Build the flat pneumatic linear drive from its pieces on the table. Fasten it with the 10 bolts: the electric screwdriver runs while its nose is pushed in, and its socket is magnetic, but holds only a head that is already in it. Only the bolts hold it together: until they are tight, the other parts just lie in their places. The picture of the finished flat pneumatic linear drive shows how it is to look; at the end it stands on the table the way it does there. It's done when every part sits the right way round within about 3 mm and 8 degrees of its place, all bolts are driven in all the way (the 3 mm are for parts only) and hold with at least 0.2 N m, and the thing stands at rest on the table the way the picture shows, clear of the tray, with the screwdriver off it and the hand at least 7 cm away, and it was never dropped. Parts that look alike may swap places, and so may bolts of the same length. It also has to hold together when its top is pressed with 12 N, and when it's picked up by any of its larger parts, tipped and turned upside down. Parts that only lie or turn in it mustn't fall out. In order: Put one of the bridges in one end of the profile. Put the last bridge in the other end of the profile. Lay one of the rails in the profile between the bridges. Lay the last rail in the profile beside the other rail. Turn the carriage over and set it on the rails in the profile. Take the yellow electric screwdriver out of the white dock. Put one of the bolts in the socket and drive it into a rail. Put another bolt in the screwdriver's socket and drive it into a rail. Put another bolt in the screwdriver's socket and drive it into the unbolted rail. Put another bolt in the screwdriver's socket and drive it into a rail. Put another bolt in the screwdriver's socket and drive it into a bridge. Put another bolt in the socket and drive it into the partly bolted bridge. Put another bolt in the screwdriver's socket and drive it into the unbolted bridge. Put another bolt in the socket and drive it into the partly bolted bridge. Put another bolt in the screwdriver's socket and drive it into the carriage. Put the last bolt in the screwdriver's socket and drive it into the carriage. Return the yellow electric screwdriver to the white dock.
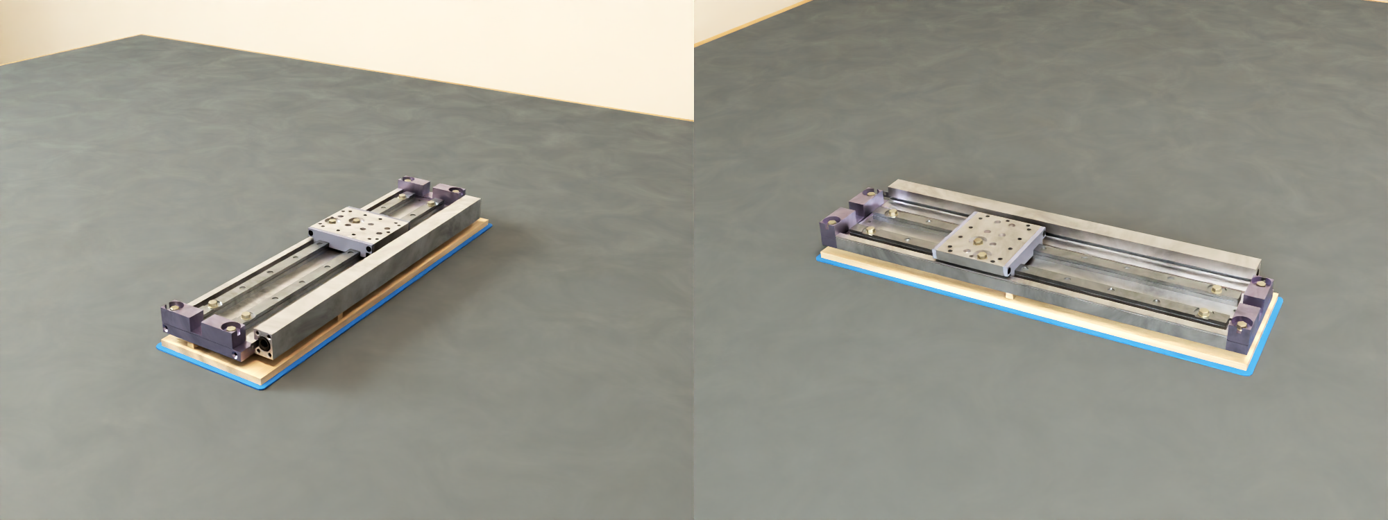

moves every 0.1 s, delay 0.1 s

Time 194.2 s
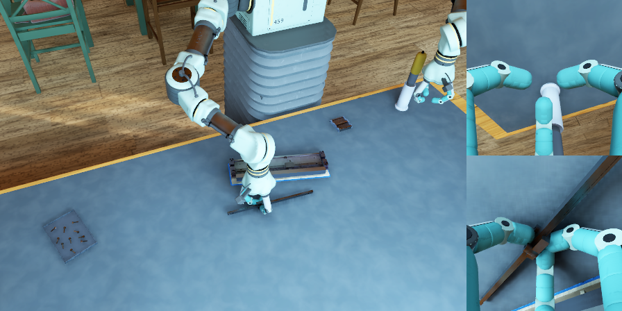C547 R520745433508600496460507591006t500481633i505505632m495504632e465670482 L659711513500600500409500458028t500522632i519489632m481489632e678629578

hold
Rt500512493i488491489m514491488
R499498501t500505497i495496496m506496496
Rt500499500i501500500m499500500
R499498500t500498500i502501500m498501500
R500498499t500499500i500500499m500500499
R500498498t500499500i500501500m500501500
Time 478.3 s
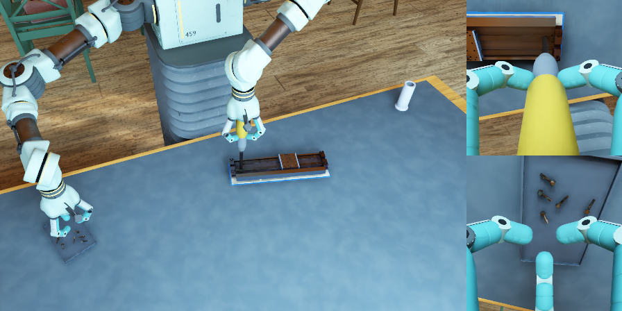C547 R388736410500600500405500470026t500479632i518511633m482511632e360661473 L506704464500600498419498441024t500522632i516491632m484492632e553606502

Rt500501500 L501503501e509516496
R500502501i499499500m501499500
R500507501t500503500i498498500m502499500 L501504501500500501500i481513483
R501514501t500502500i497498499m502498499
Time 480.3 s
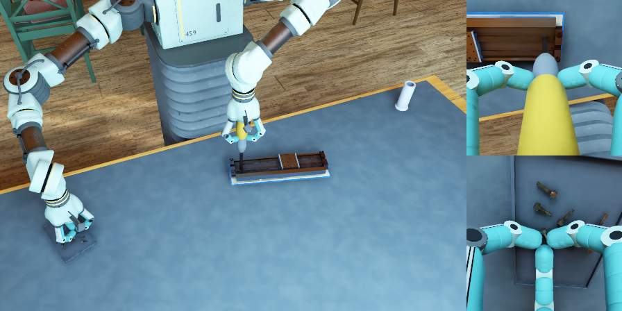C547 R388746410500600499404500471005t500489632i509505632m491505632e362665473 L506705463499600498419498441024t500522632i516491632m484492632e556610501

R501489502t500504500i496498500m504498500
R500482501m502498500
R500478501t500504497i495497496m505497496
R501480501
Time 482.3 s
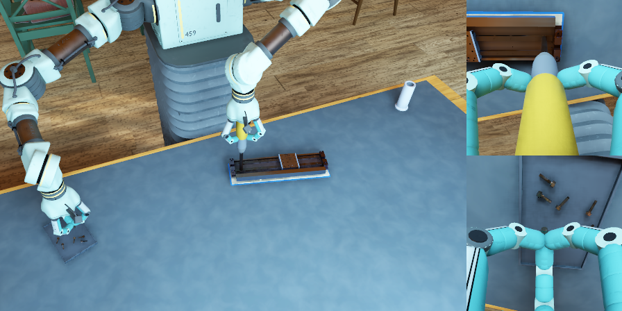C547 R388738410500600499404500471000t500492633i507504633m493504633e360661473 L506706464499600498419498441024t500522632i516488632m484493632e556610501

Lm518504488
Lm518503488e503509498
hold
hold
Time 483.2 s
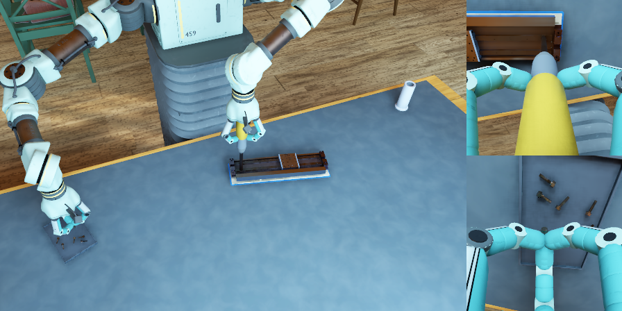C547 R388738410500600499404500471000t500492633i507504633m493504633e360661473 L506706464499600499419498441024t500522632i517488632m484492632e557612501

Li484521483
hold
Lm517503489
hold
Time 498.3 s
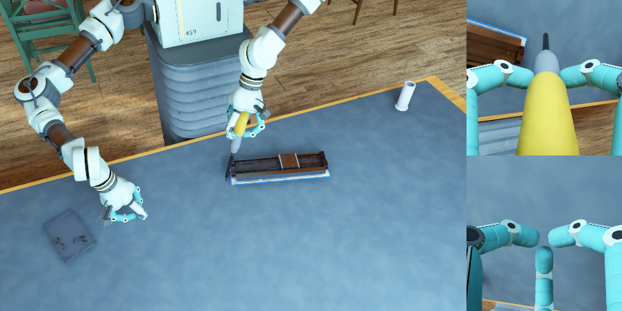C547 R433732414534594503429524566011t500486633i512507633m488507633e369668468 L502694456481595476446469421024t500524632i518491632m485492632e556596508

R469500489514548508500 L493500515497520481500i481518479
R469500488513549508500t500498500i502501500m498501500 L495505512498515486500
R470500488512549508500 L497508508499509491500e482503493
R470500488511549508500t500499500m499501500 L500508505499505495500
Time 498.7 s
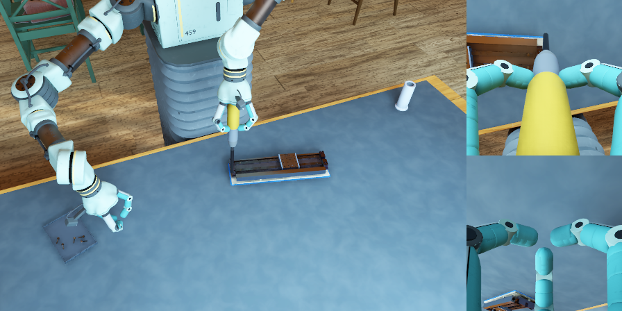C547 R421733410527596502479504598015t500484633i514508633m486508633e368667469 L500695461499596474422483440024t500524632i518491632m485492632e541588508

R470500490510549507500
R470500490509550507500t500498500i501501500m498501500
R470500490508550507500 L500498502
R470500490507550507500t500498500i502501500m498501500
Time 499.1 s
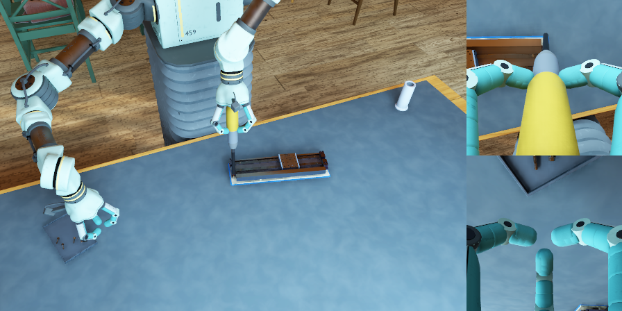C547 R409734405519598501541492591018t500483633i515508633m485509633e368667469 L500697462502596473418486444024t500524632i518491632m485492632e539589507

R470500489506550507500
R470501489505550507500t500499500i502501500m498501500
R470500489504550507500
R471500491503549507500t500499500
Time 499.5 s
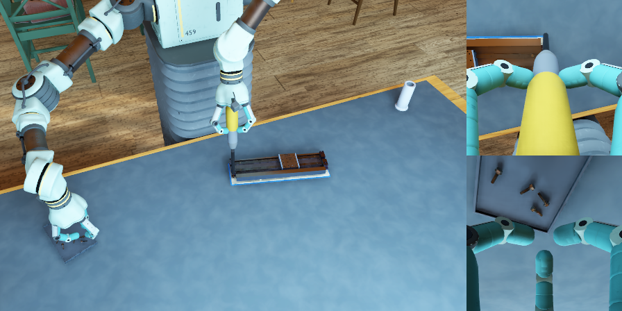C547 R397735401511599500587491548022t500481633i516509633m483510633e369667468 L500697462502596473418486444024t500524632i518491632m485492632e539589507

R473499492501546507500t500499500i501501500
R477499493501539506500
R482499495500529504500
R489499497500519503500
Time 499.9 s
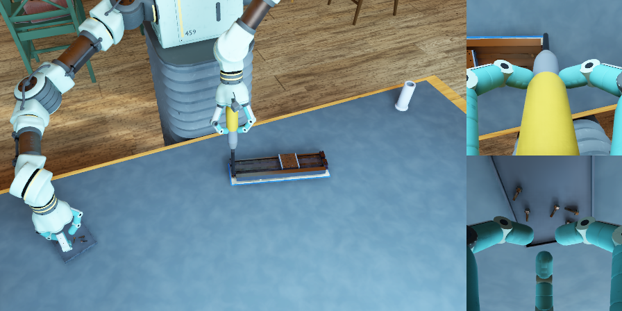C547 R387735397502600499600498491025t500480633i518510633m482510633e371667467 L500697462502596473419486444024t500524632i518491632m485492632e539589507

R494499499
R499498501500503501500
hold
R501498502
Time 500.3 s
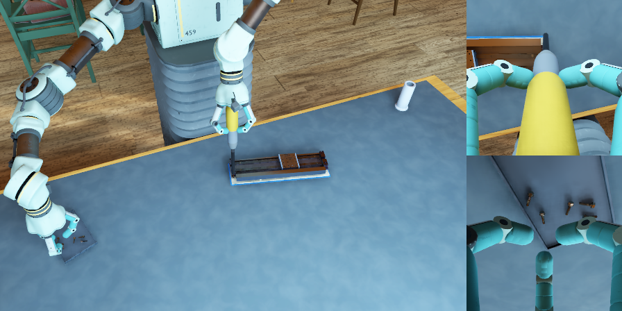C547 R384736396500600500597500475025t500480633i518511633m482510633e373667466 L500697462502596473419486444024t500524632i518491632m485492632e539589507

hold
hold
hold
hold
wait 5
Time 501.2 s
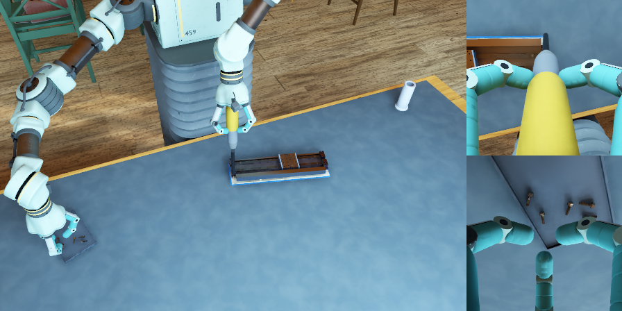C547 R384736396500600500597500475025t500480633i518511633m482510633e373667466 L500697462502596473419486444024t500524632i518491632m485492632e539589507

hold
hold
hold
hold
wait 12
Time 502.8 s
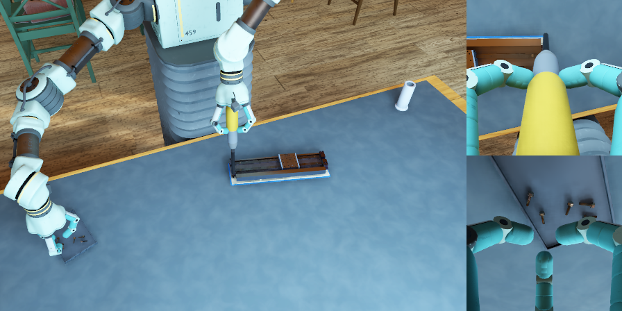C547 R384736396500600500597500475025t500480633i518511633m482510633e373667466 L500697462502596473419486444024t500524632i518491632m485492632e539589507

hold
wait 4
L500498504
L500499510
L498499520
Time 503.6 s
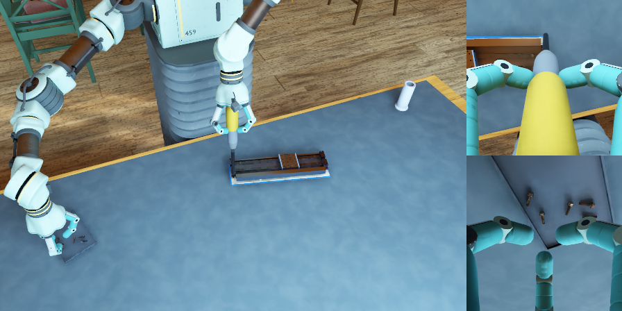C547 R384736396500600500597500475025t500480633i518511633m482510633e373667466 L500697462502596473419486444024t500524632i518491632m485492632e539589507

L497499534
L495500544499499500500
L496501547499499499500
L496503541
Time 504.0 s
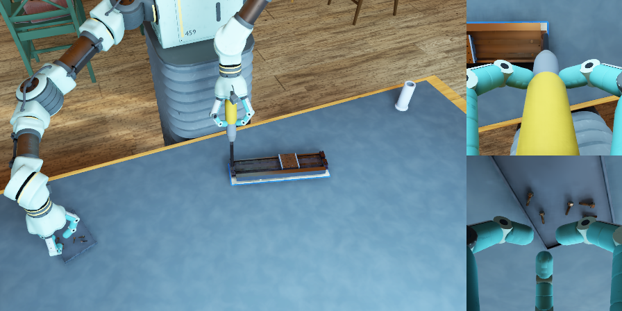C547 R384736396500600500597500475025t500480633i518511633m482510633e373667466 L499698472502596473419486444024t500524632i518491632m485492632e537586509

L498506528
L500508516
L501507507
L501504503
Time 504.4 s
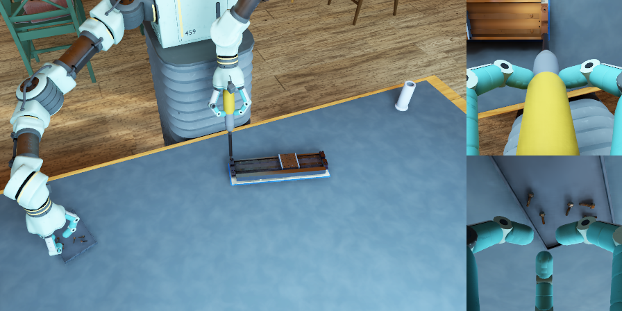C547 R384736396500600500597500475025t500480633i518511633m482510633e373667466 L497700483503596472419486443024t500524632i518491632m485492632e535585509

hold
hold
hold
hold
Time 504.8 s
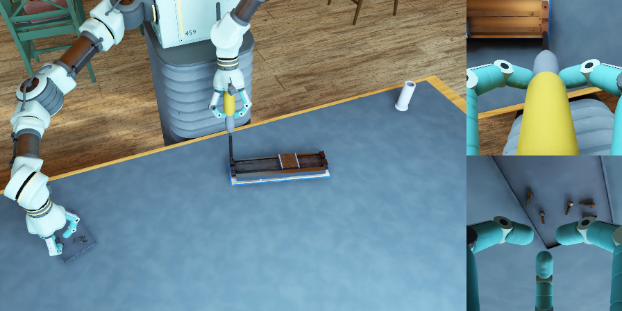C547 R384736396500600500597500475025t500480633i518511633m482510633e373667466 L498701483503596472419486443024t500524632i518491632m485492632e535586508

hold
hold
L501499501
L502500501
L503500501
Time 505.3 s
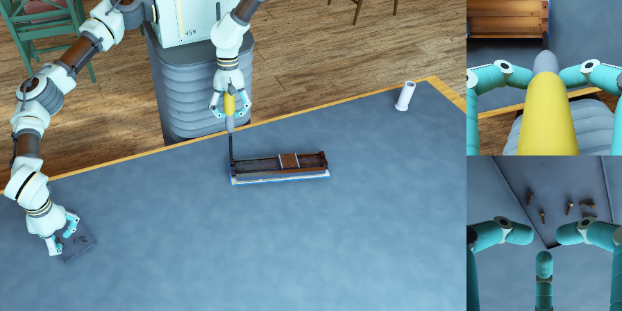C547 R384736396500600500597500475025t500480633i518511633m482510633e373667466 L498701483503596472419486443024t500524632i518491632m485492632e535586508

L504500502
hold
hold
L498499502
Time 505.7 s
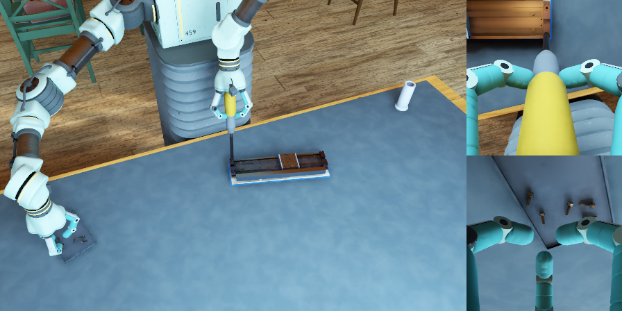C547 R384736396500600500597500475025t500480633i518511633m482510633e373667466 L499702483503596472419486443024t500524632i518491632m485492632e536587508

L495499502
Li481518480
L498499503
L502499503
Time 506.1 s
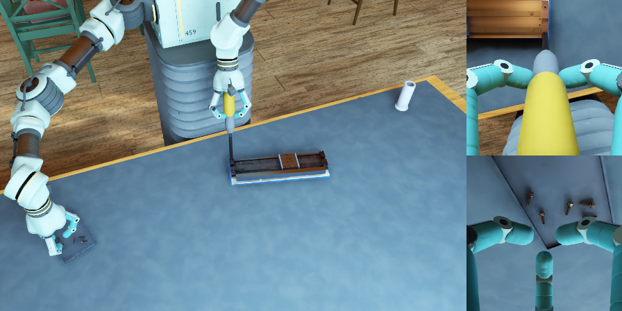C547 R384736396500600500597500475025t500480633i518511633m482510633e373667466 L497702483503596472419486443024t500524632i518491632m485492632e534587507

L505499504
L506499503
L504499503
L499499502i480518479
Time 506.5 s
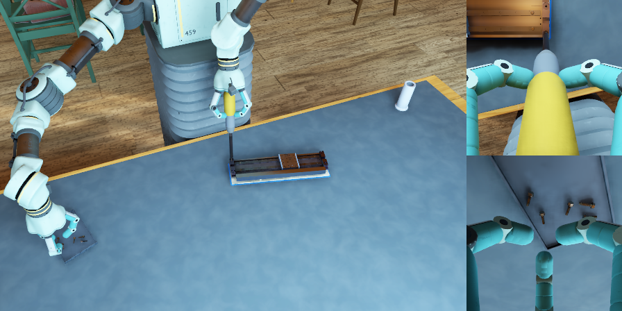C547 R384736396500600500597500475025t500480633i518511633m482510633e373667466 L498702484503596472419486443024t500524632i518491632m485492632e536587508

L496499502
L495499502i481518480
hold
L501498503
